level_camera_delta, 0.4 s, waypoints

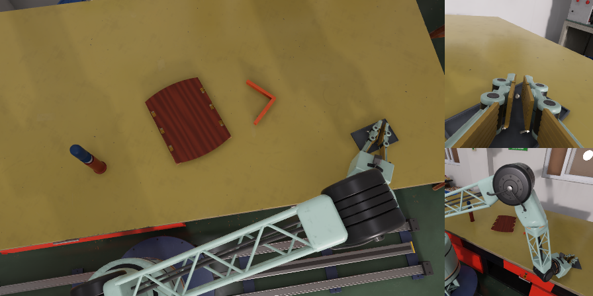R 571 1204 448, 42 27 87, 90 0 -44, 11. Base. Camera 1235, -1 95 30, 100 1 0

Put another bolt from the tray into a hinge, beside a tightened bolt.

R500504500500500500489 B500500500
